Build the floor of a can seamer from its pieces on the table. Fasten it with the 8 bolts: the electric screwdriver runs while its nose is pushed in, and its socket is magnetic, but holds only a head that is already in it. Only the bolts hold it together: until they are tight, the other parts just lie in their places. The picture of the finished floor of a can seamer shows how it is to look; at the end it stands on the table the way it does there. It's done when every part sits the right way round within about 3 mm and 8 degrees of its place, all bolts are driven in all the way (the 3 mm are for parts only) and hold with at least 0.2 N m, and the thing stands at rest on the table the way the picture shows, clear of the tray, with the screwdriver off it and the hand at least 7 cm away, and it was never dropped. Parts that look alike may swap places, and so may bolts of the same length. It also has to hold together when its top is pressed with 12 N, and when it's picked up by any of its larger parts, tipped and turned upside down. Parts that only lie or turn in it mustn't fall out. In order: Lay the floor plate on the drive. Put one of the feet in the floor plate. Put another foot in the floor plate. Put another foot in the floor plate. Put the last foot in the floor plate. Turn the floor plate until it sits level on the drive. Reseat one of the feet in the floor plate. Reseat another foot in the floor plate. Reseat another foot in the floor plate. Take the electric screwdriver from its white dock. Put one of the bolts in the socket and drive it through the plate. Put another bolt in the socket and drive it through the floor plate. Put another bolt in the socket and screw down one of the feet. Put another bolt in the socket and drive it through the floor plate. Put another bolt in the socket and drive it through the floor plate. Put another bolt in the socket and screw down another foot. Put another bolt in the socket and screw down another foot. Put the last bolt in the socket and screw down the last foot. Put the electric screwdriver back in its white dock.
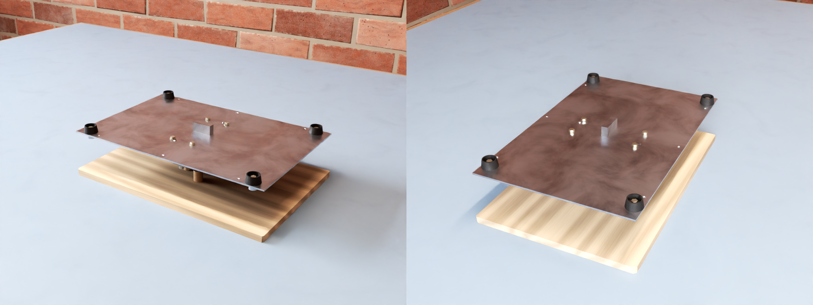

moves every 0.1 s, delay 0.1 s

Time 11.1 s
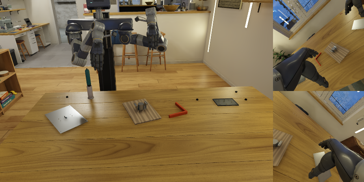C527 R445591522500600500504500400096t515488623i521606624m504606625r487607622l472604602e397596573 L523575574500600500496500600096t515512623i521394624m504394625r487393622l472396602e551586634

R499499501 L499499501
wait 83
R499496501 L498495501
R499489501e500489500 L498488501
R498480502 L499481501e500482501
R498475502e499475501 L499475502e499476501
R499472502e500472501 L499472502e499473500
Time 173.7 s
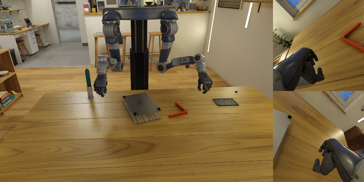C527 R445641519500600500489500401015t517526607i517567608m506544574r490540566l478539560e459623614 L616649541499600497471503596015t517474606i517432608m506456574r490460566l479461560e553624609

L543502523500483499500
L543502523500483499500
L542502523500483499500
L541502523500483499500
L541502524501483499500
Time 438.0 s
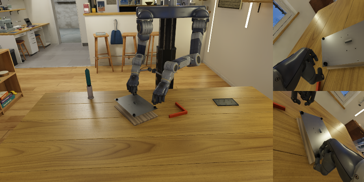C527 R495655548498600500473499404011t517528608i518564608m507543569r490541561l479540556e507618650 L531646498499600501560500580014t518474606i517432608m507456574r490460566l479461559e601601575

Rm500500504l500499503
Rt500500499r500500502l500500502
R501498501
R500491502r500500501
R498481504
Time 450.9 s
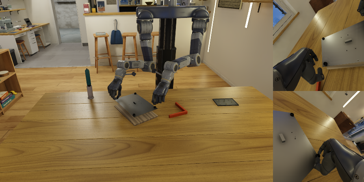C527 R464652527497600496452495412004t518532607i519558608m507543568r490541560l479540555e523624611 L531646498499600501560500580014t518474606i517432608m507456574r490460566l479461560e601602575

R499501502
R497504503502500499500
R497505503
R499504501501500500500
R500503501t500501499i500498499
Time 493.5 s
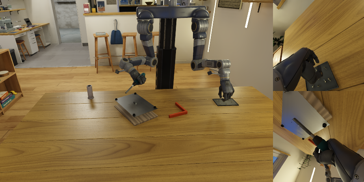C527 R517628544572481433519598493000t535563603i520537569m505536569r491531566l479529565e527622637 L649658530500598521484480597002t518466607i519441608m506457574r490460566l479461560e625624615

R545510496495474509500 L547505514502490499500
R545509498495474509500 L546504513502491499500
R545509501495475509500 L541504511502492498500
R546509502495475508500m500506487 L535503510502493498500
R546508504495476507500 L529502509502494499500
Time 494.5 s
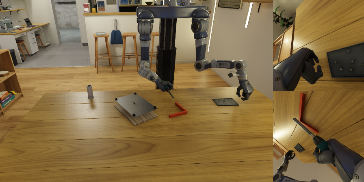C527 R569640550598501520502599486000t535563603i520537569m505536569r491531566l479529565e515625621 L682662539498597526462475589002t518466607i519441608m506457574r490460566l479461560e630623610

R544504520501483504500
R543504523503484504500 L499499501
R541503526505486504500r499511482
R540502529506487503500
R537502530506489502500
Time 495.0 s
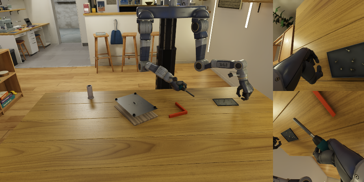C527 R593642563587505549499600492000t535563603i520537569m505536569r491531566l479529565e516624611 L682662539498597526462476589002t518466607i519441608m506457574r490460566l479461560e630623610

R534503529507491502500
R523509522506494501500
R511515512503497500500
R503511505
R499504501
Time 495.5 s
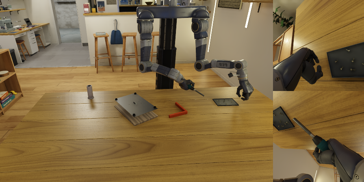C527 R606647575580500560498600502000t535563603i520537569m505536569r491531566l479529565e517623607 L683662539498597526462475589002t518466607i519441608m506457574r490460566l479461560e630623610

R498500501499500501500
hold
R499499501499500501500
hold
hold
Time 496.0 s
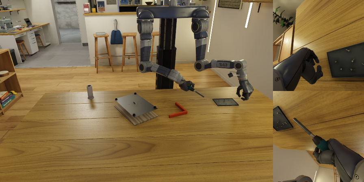C527 R605648575580501560498600501000t535563603i520537569m506536569r491531566l479529565e517623607 L683662539498597526462475589002t518466607i519441608m506457574r490460566l479461560e630623610

R499499500499500501500
hold
hold
hold
hold
hold
hold
hold
hold
hold
hold
hold
hold
Rl498511480
hold
hold
hold
hold
hold
hold
Rl499511481
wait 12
Rr498510482
hold
Rl498511482
hold
hold
hold
hold
L497499501499499500500
L491500502495498499500
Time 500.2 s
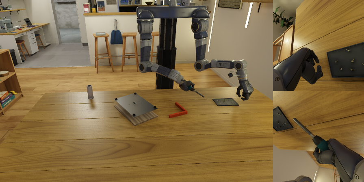C527 R605648575580502560497600501000t535563603i520537569m506536569r491531566l479529565e517623607 L682662539498597525461476589002t518466607i519441608m506457574r490460566l479461560e630623610

L483501503490496498500
L475501504487495498500
L472501504485495498500
L477501503487496498500
R500499501r499510482 L484501502491497498500
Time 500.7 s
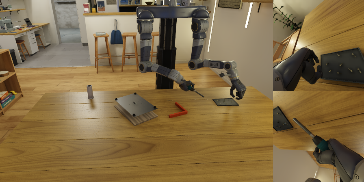C527 R605648575580502560497600501000t535563603i520537569m506536569r491531566l479529565e517623607 L671663540500600503454498589002t518466607i519441608m506457574r490460566l479461560e620625626

L492501501
L497500501499499500500
hold
hold
Rl499512482
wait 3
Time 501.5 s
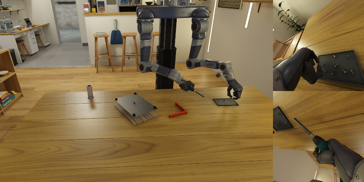C527 R605648575580502560497600501000t535563603i520537569m505536569r491531566l479529565e517623607 L669663539501600499452501588002t518466607i519441608m506457574r490460566l479461560e618625629

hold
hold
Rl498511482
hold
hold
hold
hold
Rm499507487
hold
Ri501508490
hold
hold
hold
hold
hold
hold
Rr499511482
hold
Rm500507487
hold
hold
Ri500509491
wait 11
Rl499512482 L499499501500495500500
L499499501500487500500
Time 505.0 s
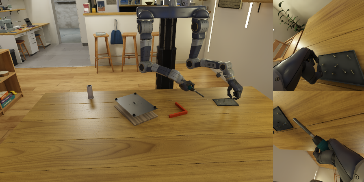C527 R606648575580502560497600501000t535563603i520537569m505536569r491531566l479529565e517623607 L669663540501600499450501586002t518466607i519441608m506457574r490460566l479461560e618625630

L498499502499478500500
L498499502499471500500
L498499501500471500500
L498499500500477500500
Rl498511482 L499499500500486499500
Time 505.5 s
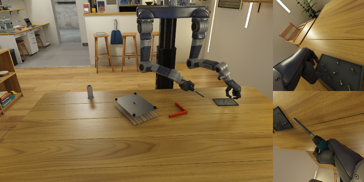C527 R605648575580502560497600501000t535563603i520537569m505536569r491531566l479529565e517623607 L668663540501600499417501555002t518466607i519441608m506457574r490460566l479461560e620625629

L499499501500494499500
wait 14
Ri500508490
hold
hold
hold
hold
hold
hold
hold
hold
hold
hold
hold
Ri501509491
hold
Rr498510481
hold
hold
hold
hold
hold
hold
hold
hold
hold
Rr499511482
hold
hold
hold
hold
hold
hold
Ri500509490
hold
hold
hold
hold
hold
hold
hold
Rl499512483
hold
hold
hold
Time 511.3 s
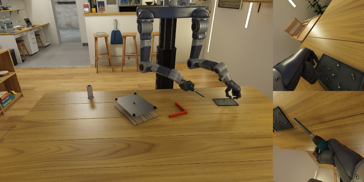C527 R605648575580502560497600501000t535563603i520537568m505536569r491531566l479529565e517623607 L668663540502600499414502551002t518466607i519441608m506457574r490460566l479461560e620625628

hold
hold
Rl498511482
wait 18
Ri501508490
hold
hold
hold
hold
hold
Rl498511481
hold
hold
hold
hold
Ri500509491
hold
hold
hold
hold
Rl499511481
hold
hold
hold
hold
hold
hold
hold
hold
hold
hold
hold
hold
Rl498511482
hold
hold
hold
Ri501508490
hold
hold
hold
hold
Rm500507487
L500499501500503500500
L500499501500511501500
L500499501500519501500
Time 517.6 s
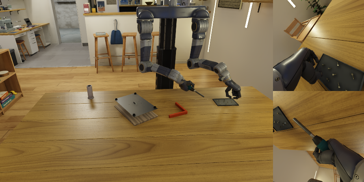C527 R605648575580502560497600501000t535563603i520537568m506536569r491531566l479529565e517623607 L668663540501600500416501554002t518466607i519441608m506457574r490460566l479461560e620625629

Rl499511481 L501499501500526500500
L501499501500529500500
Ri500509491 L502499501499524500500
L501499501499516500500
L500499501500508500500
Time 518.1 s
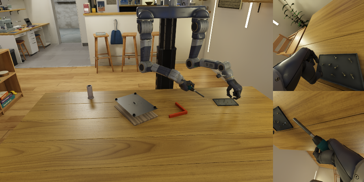C527 R606648575580502560497600501000t535563603i520537568m506536569r491531566l479529564e517623607 L669663540500600499447501585002t518466607i519441608m506457574r490460566l479461560e618625630

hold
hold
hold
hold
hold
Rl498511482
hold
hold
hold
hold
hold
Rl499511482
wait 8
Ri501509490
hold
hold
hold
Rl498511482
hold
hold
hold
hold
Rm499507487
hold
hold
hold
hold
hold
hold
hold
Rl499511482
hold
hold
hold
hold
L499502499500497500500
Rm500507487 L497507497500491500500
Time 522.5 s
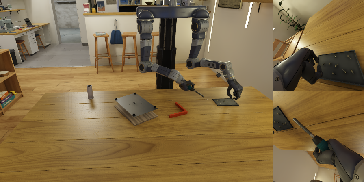C527 R605648575580502560497600501000t535563603i520537568m505536569r491531566l479529565e517623607 L669663540500600499450501587002t518466607i519441608m506457574r490460566l479461560e618625630

L496511495500487499500
L497512495500488499500
Ri500509491 L498511497500492499500
L499509499500496500500
L499507501
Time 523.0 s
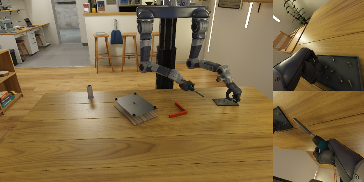C527 R605648575580502560497600501000t535563603i520537569m505536569r491531566l479529565e517623607 L668669537501600500436501576002t518466607i519441608m506457574r490460566l479461560e619625629

Rl498511482
hold
hold
Lt500495500i500505500
hold
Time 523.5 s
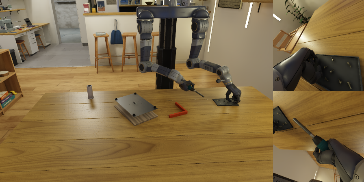C527 R605648575580502560497600501000t535563603i520537569m505536569r491531566l479529565e517623607 L668670537501600499435501576001t518465606i519441608m506457574r490460566l479461560e619625629

hold
Li501504500
Lt500498500
Lt500497500i500503500
L499499501t500500499i499500500
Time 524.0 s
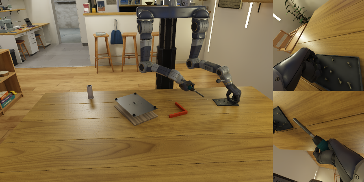C527 R605648575580502560497600501000t535563603i520537569m505536569r491531566l479529565e517623607 L668670537501600499435501576000t518460607i519447608m506457574r490460566l479461560e619625629

L499497501t500498498i500503498m500500498r500500498l500500498
Rl499511482 L500494501m500500497r500500497
L499491502t501497498i501504498m500500497l501500497
L499492502m500500497r500500497
Lm500500497r500500497l501499497
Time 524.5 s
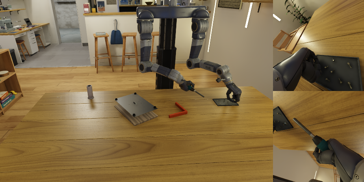C527 R606648575580502560497600501000t535563603i520537569m505536569r491531566l479529565e517623607 L668667537501600500435501576000t518460606i519447608m506457571r490460563l479461557e619625629

Lm500500497
Lm500500497r500500497l500500498
Ri501508490 Lm500500497l500500498
Lm500500497r500499498
Lt500497499m500499498
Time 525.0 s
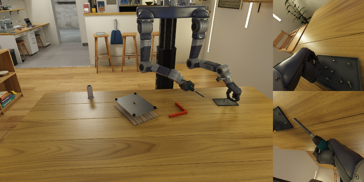C527 R605648575580502560497600501000t535563603i520537568m505536569r491531566l479529565e517623607 L668667537501600500435501576000t518460606i519447608m506457566r491460559l479460553e619625629

Lm500499498r499499499l500499499
Lr499499499
hold
Lr500499499l500499499
hold
Rl498511482
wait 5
Ri500509491
hold
hold
hold
hold
Rl499511482
Li501504497
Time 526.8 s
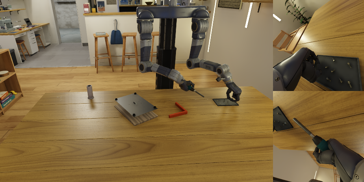C527 R605648575580502560497600501000t535563603i520537569m505536569r491531566l479529565e517623607 L668667537501600500435501576000t518460606i519447608m506456564r490458557l479459552e619625629

hold
hold
hold
hold
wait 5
R497496502
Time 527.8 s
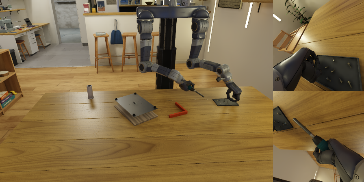C527 R605648575580502560497600501000t535563603i520537569m505536569r491531566l479529565e517623607 L668667537501600500435501576000t518460606i520447608m506456564r490458557l479459552e619625629

R491491504
R486490498
R484495481l498511482
R482500466
R480502460 L500499500i500504497
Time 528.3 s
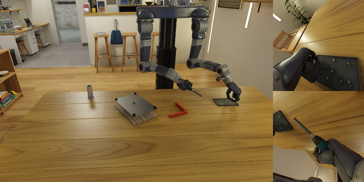C527 R599646568580502560497600501000t535563603i520537569m505536569r491531566l479529565e517623604 L668667538501600500435501576000t518460606i520447608m506456564r490458557l479459552e619625629

R479502460
R479501461499500501500
R480501461i501508490
R481501461
R481501461
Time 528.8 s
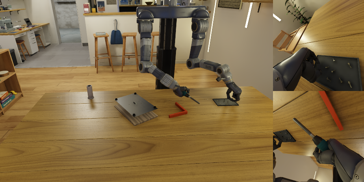C527 R588647545580502560497600501000t535563603i520537568m505536569r491531566l479529565e517617587 L668667537501600500435501576000t518460606i519447608m506456564r490458557l479459552e619625629

R482501461
R484501466
R487500475
R491500485l499511482
hold
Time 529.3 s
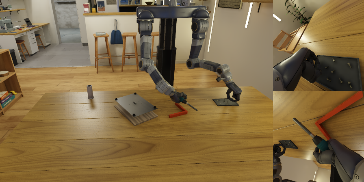C527 R580648529580502560497600501000t535563603i520537568m505536569r491531566l479529565e516607573 L668667537501600500435501576000t518460606i519447608m506456564r490458557l479459552e619625629

hold
R500499501
R500499501499500501500
hold
hold
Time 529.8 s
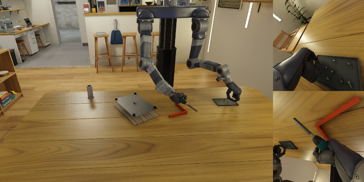C527 R580648529580503560496600501000t535563603i520537568m505536569r491531566l479529565e516607573 L668667537501600500435501576000t518460606i519447608m506456564r490458557l479459552e619625629

Ri500509491 L493499500500496500500
L481499497500489500500
R499499501 L469499494500482500500
L459498492500476500500
L454498491500473499500
